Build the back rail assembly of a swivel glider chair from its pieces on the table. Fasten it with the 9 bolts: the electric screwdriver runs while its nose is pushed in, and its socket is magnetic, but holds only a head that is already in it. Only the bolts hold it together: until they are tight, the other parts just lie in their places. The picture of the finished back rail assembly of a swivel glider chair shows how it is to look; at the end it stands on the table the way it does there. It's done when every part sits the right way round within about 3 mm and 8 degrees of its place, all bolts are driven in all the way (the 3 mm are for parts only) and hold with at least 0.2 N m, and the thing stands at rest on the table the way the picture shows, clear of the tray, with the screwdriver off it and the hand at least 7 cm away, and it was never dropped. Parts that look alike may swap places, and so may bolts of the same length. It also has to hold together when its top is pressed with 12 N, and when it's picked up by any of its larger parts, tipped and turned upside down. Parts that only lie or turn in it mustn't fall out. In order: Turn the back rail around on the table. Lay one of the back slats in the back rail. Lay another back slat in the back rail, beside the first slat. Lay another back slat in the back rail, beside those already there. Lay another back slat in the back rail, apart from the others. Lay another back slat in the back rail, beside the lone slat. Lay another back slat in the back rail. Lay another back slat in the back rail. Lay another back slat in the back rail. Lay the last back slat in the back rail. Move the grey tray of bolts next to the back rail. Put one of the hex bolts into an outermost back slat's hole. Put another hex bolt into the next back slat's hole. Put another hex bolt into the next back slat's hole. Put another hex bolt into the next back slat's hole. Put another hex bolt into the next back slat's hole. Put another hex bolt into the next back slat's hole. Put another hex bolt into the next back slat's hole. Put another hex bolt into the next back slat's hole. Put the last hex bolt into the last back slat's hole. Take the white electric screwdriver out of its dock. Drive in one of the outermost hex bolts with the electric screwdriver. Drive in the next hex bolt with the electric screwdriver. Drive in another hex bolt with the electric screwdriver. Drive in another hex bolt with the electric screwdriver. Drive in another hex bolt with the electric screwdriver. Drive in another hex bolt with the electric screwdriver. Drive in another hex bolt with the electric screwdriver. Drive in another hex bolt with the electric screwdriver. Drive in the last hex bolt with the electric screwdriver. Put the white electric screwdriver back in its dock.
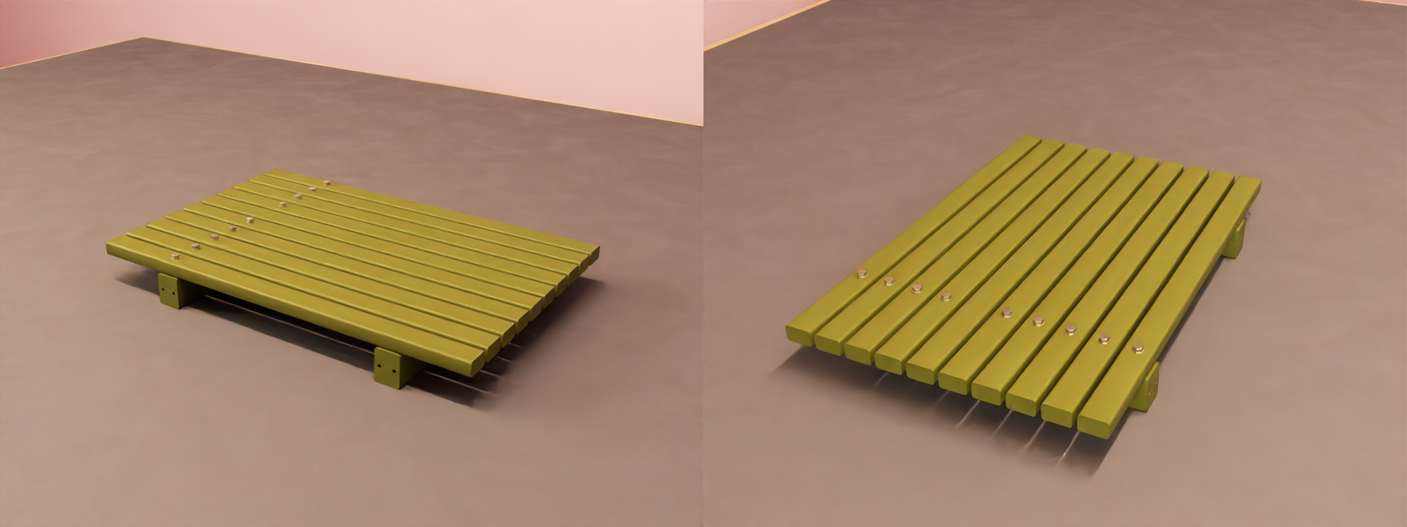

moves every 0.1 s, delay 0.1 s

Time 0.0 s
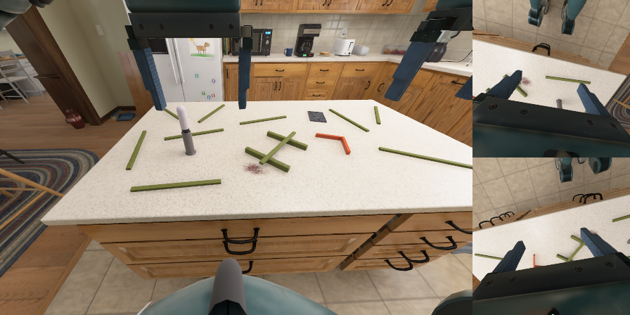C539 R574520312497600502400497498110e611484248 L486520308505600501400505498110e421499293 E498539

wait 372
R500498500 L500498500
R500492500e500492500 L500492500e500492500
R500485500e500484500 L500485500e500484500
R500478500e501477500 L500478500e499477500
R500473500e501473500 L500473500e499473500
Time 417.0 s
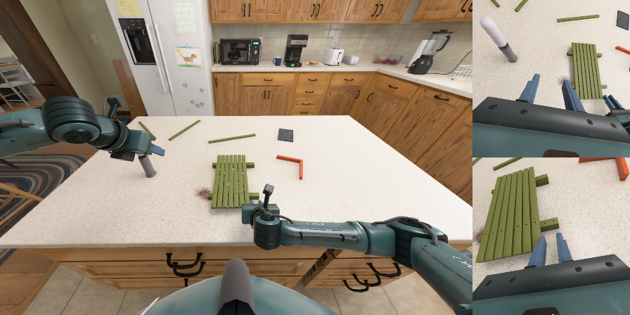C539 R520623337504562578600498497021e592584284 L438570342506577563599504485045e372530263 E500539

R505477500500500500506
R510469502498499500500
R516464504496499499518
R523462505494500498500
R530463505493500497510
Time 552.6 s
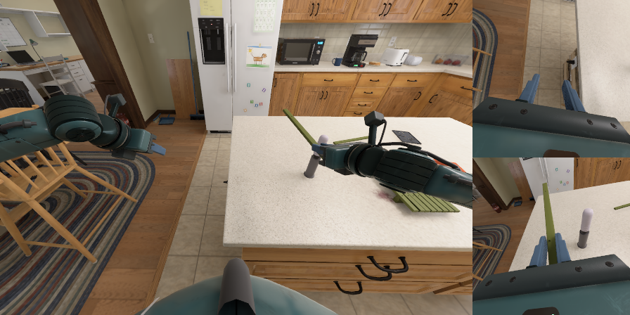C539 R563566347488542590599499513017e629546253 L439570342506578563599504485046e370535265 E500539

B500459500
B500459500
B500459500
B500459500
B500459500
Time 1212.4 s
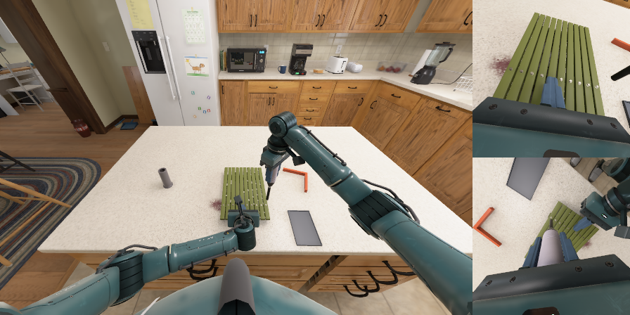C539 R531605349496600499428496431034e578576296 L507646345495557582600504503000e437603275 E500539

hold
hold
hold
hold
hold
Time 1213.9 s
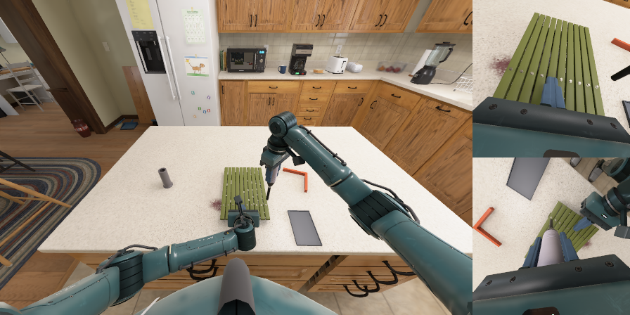C539 R531605349496600499428496431034e578576296 L507646345495557582600504503000e437603275 E500539

hold
R500495501 L499503498
R500489500e504491504 L499500496
R501480500e508482507 L498492494
R503472501e511474509 L498484493
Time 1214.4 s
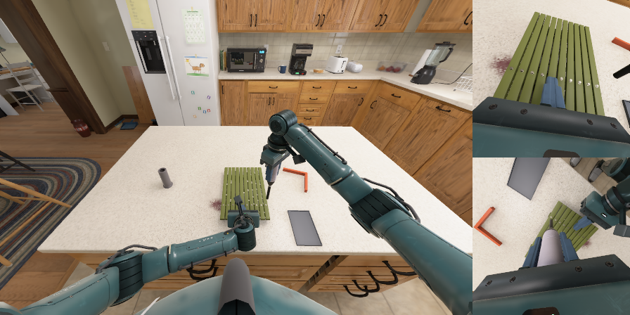C539 R531603348496600499428496431034e578574297 L507646344495558581600504503000e436603275 E500539

R510469503e515470508 L493477493499500500500
R518471504e520469505 L487473494498501500514
R529478506e526471499 L477472496498501500511
R537487507e529474495 L469472497497502500521
R543494509e532475491 L461473499496503500500
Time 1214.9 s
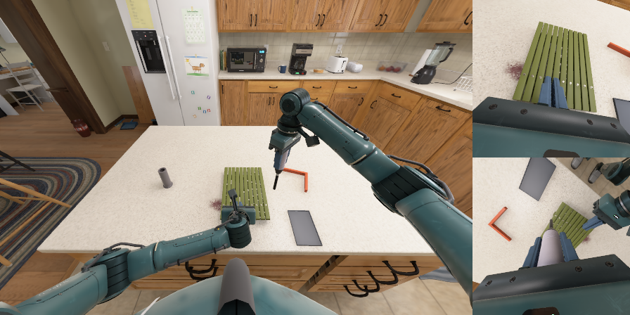C539 R538590350497600499428497430034e588560299 L501634341496560580600504502009e428601275 E500539

R547498509e531475488 L458475501495503501518
R548498509 L456475502495503501500
R548498508e521489488 L456474503495503500510
R548499509 L455475502494503500500
R548498511 L456474502495503501506
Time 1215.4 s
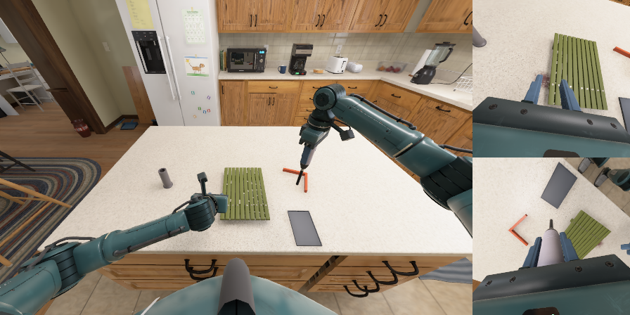C539 R563588355496600498428496430034e602550294 L478620341500567575600505495039e405591275 E500539

R543499510 L457474501495503501500
R536499508 L458474501495502501500
R526498506 L458473500495502501500
R517499504 L459474500495503500500
R508499502 L462477500495503500500
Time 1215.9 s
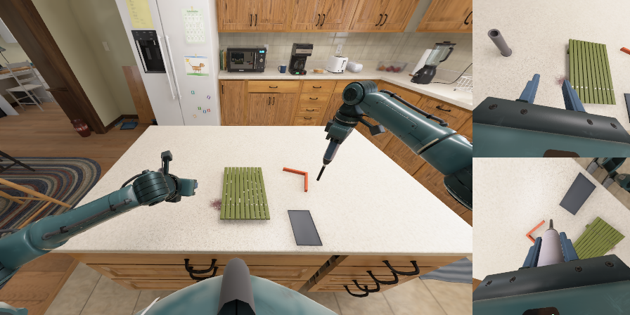C539 R584587359496600498428496431034e607547290 L455605341503573568599505490045e385575270 E500539

R503499501 L466480500496503500500
R500499500 L474485500497502500500
L482490500498501501500
L491494500
hold
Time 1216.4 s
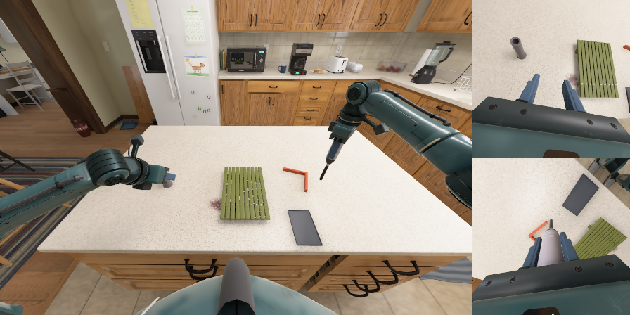C539 R586587360496600498428496431034e607547290 L439595341506578563599505485045e375562262 E500539

hold
hold
hold
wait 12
B500504506
B500510515
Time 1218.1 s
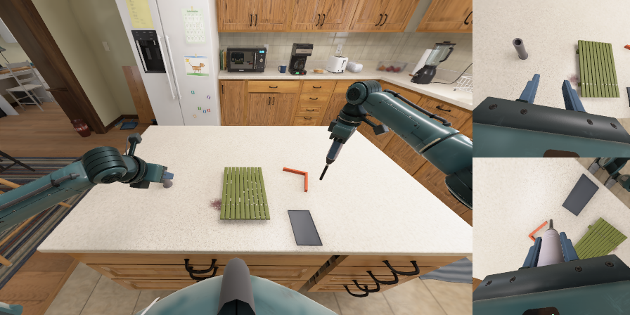C539 R586587360496600498428496431034e607547290 L439595341505578562599505485045e375562262 E500539

B501517526
B501523536
B500529544
B500532548
B500534550
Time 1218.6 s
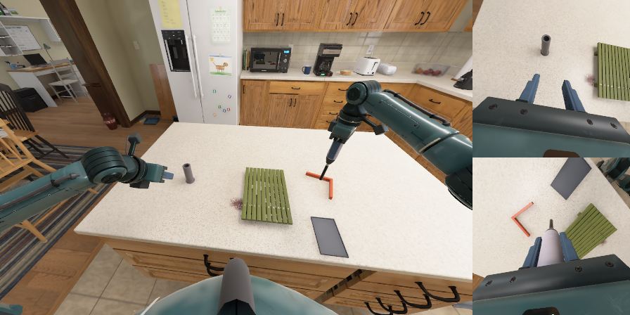C539 R586588360496600498428496431034e610547288 L439595341505578562599505485045e377562264 E500539

B500534551
L500500500 B500532550
B500529545
B500524538
B500518528
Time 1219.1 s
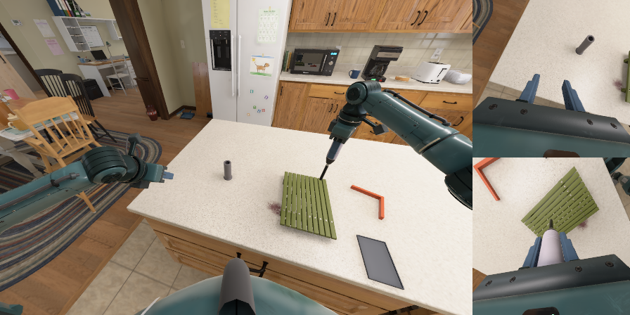C539 R586587360497600498428496431034e609547289 L439595341506578562599505485045e377562263 E500539

B500512518
B501506508
B504505509
B509510521
B515519538
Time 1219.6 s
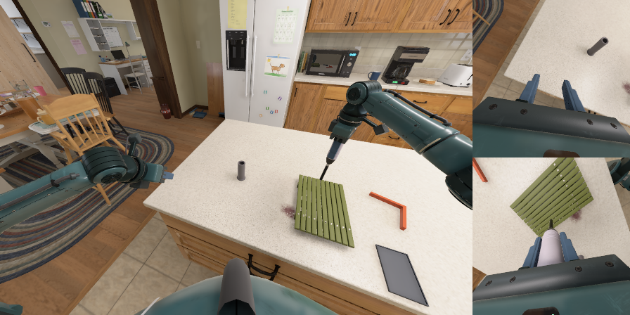C539 R586588360496600499428496431034e607547289 L438594341505578563599506485045e375562262 E500539

B521527551
B524532559
B525534563
B524533562
B522529557
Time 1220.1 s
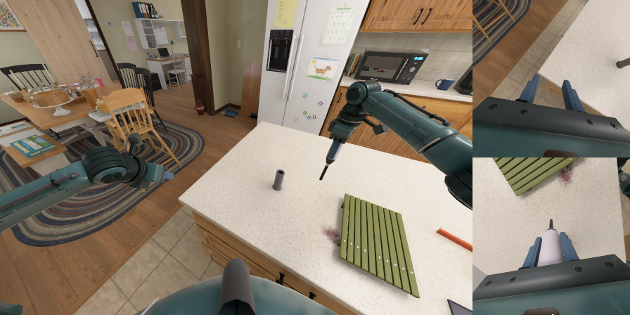C539 R586588360496600498428496431034e610547286 L439595341505578562599505485045e378562263 E500539

B519524547
B514518534
L501499499500500500500 B507510519
L501499499
hold
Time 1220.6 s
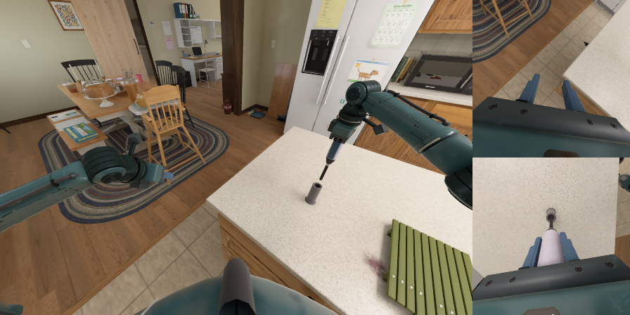C539 R586587360497600498428496431034e608547290 L439595341506578562599505485045e376562261 E500539

hold
hold
hold
hold
hold
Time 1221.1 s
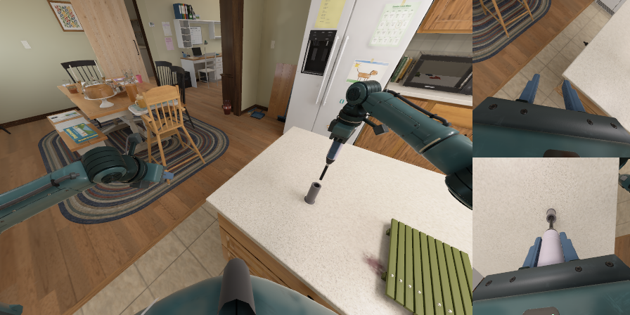C539 R586587360496600498428496431034e607547290 L439595341506578562599505485045e375562262 E500539

hold
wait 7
R500500500
R500501501
R499503501
R499504501
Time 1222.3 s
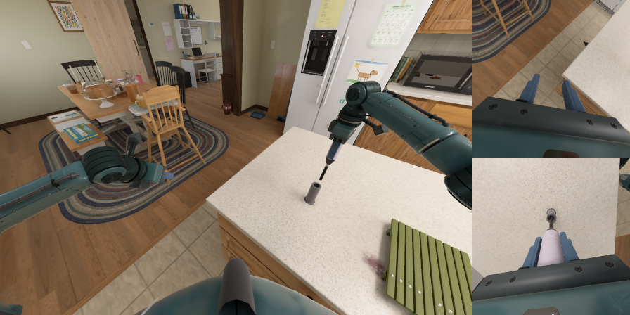C539 R586588360496600498428496431034e607547290 L439595341506578562599505485045e375562262 E500539

R499505501
R499504501
R499502501
R500500500
hold
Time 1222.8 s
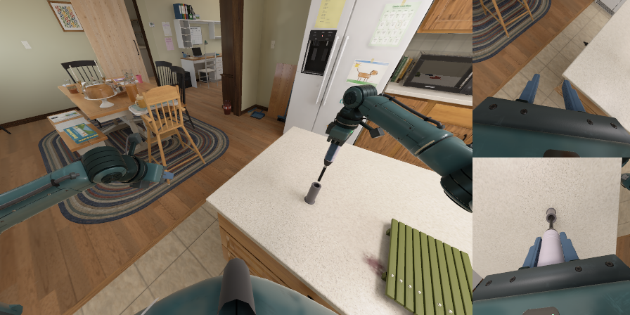C539 R586590361496600498428496430034e606548291 L439595341506578562599505485045e375562262 E500539

hold
hold
hold
hold
hold
hold
hold
R500499500
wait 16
R500500500
R500503500
R500507500
R500510500
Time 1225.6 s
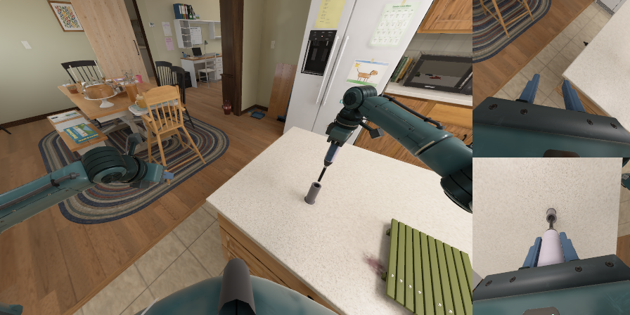C539 R586591361496600498428496431034e606548291 L439595341506578562599505485045e375562262 E500539

R500512500
R500513500
R500514500
R499514500
R499515500
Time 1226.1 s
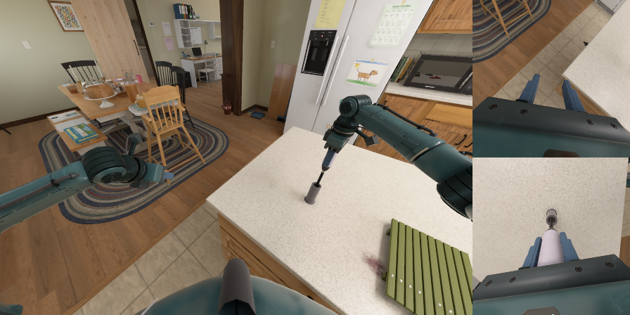C539 R586598361496600498428496431034e606551290 L439595341506578562599505485045e375562262 E500539

R499516500
R499518499
R500519499
R500521499
R500523499
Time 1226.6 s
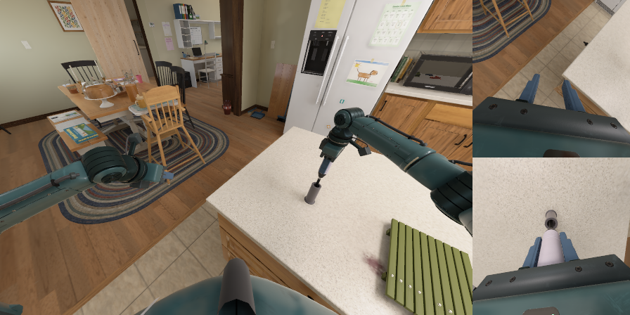C539 R585608361496600498428496431034e606556289 L439595341506578562599505485045e375562262 E500539

R500522499
R501520500
R501515500
R500510500
R499504500
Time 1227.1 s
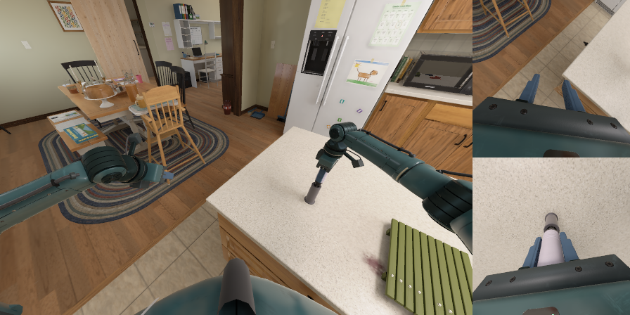C539 R586619361496600498428496431034e604560289 L439595341506578562599505485045e375562262 E500539

R500501500
hold
R500499500
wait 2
R500500500
R500501500
R500502500
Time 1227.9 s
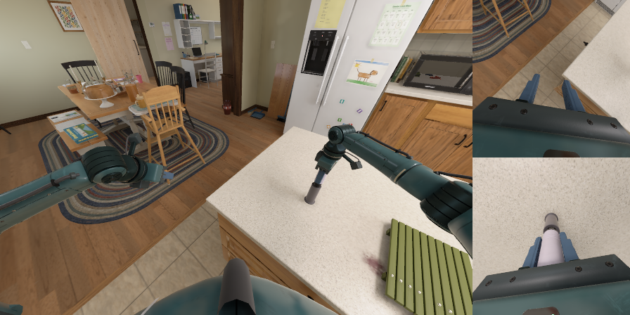C539 R586621361496600498428496431034e604561289 L439595341506578562599505485045e375562262 E500539

R499502500
R500502500
R500502500
R500501500
R500501501
